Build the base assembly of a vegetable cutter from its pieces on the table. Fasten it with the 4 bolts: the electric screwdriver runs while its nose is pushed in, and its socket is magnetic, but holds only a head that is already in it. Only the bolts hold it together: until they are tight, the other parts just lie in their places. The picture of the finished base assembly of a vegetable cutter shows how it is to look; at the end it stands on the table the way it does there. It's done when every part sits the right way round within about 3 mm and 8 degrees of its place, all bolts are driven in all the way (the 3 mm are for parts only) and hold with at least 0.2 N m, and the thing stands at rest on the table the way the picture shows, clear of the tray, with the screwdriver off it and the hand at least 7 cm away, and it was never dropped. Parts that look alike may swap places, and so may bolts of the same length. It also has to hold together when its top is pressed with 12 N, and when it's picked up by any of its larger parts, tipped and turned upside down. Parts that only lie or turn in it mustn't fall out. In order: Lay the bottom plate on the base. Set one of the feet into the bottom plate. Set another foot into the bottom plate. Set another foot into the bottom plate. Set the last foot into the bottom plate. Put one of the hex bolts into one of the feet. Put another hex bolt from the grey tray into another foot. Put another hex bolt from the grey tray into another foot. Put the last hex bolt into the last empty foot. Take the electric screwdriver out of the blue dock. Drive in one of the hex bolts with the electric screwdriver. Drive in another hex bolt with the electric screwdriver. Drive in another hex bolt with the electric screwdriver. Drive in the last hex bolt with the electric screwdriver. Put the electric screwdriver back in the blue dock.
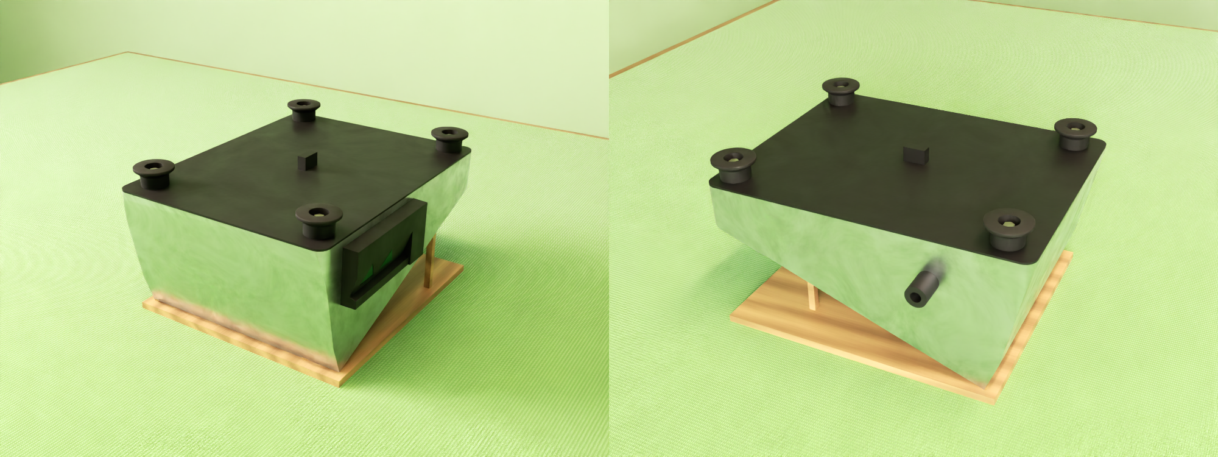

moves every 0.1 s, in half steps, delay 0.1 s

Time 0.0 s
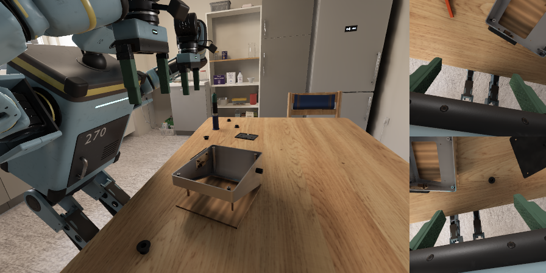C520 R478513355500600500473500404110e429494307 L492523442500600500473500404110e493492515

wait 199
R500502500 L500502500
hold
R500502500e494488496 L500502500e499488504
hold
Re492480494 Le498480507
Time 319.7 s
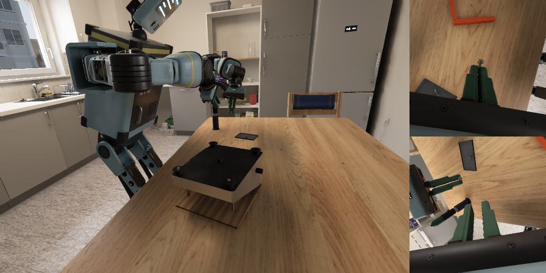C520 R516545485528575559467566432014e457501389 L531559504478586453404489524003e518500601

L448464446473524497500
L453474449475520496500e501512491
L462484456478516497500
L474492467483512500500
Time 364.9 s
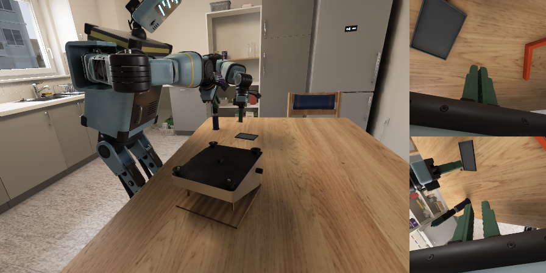C520 R516545485528576559467565432014e457501389 L547575515488596475477472407003e520499594

L478472480495466517500
L478474480495468517500
L478474480495468517500
L476472481495468517500
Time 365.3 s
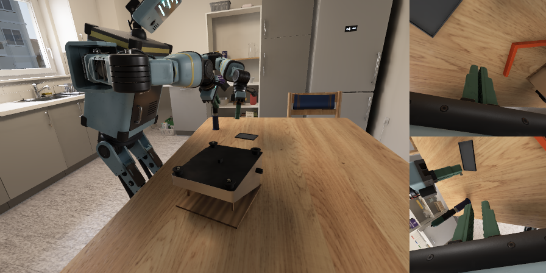C520 R516545485528576559467565432014e457501389 L541569510484593466507467406003e519496596

L476474481496468518500
L476474481496470518500
L478474478496470518500e499488503
L478474478496470520500
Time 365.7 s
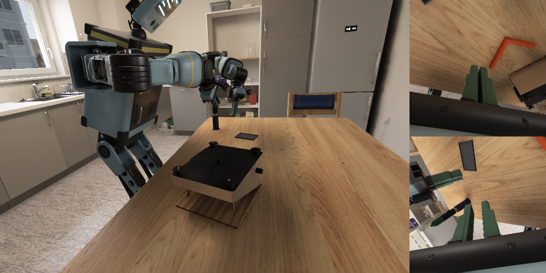C520 R516545485528576559467565432014e457501389 L537564507481590460530467411003e519495598

L476476479496470520500
L476478481496470520500
L476476481497470522500
L475478477497470522500
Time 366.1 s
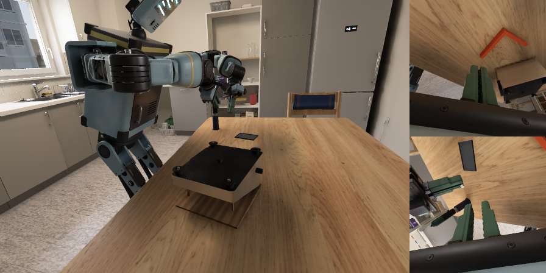C520 R516545485528576559467565432014e457501389 L531558502477585452557472423003e519493599

L475480477499472522500
L474480475500472523500
L474482475498472524500e501488496
L474488475498472524500
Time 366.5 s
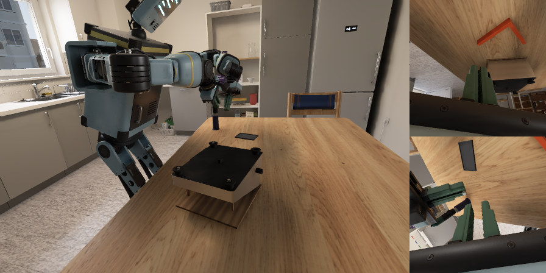C520 R516545485528576559467565432014e457501389 L527554497474581447574482436003e519492598

L477492476499474522500
L480498477501478521500
L485500482500484517500
L491502486499488511500
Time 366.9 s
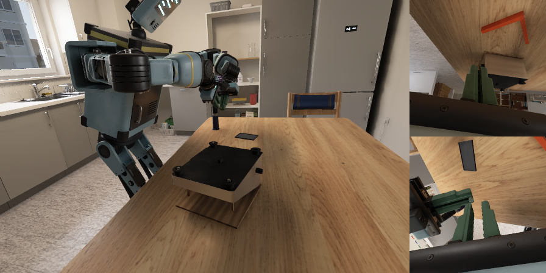C520 R516545485528576559467565432014e457501389 L521552492471576441588496453003e519492596

L495502491500492506500
hold
hold
hold
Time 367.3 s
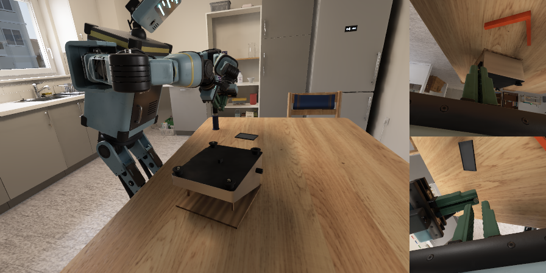C520 R516545485528576559467565432014e457501389 L520552490471574440590500457003e519492596

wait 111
R503502501
R503504503
R506506504
R508508506
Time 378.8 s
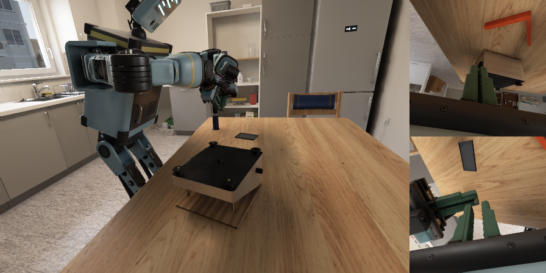C520 R517546485528576559467565432014e457501390 L520552490471574440590500457003e519492596

R509510507
R508510510
R505510509
R505508507
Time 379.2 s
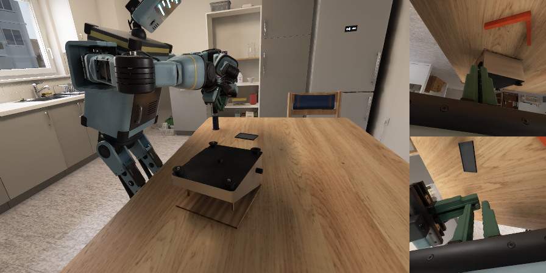C520 R519548487528576559467565432014e459503391 L520552490471574440590500457003e519492596

R504506505
R501504504
hold
hold
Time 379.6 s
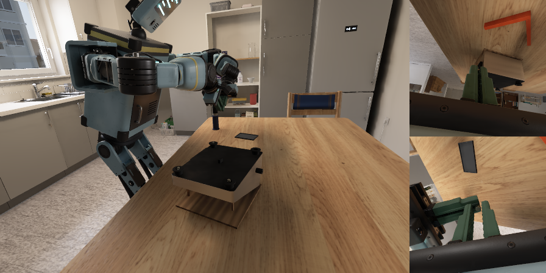C520 R519549488528576559467565432014e460503392 L520552490471574440590500457003e519492596

R500500500500500500486
hold
hold
hold
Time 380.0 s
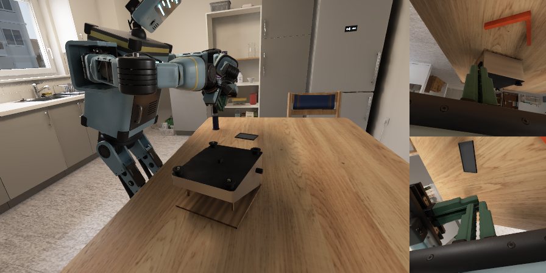C520 R519549488528576559467565432007e460503392 L520552490471574440590500457003e519492596

hold
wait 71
L500500500500500500515
L500500500500500500509
hold
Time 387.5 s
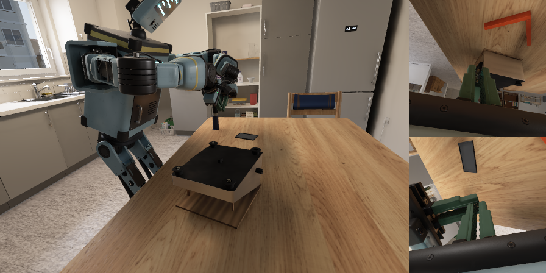C520 R519549488528576559467565432006e460503392 L520552490471574440590500457018e519492596

hold
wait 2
L501498502
L502494506
L504488511
